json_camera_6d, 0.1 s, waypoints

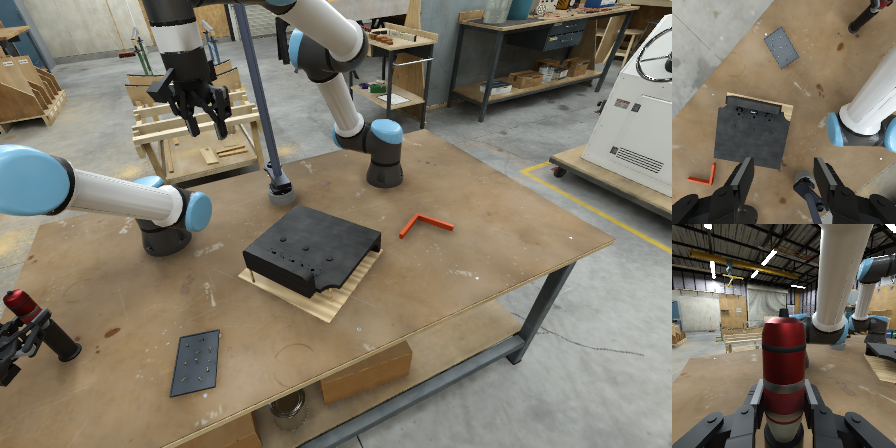R -657 205 719, 10 -63 77, 99 2 -11, 37. L -267 -197 688, 5 77 63, -94 -18 30, 62. Camera 724, -5 -78 -63
{"right": {"position": [-0.657, 0.205, 0.719], "rotation": [-0.054, -0.778, -0.626, 0.993, 0.021, -0.112], "gripper": 0.037}, "left": {"position": [-0.267, -0.197, 0.688], "rotation": [-0.350, 0.607, -0.714, -0.935, -0.182, 0.304], "gripper": 0.062}}

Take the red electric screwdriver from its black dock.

{"right": {"position": [-0.659, 0.161, 0.685], "rotation": [-0.052, -0.778, -0.626, 0.994, 0.023, -0.110], "gripper": 0.027}, "left": {"position": [-0.267, -0.198, 0.688], "rotation": [-0.350, 0.607, -0.714, -0.935, -0.182, 0.304], "gripper": 0.062}}
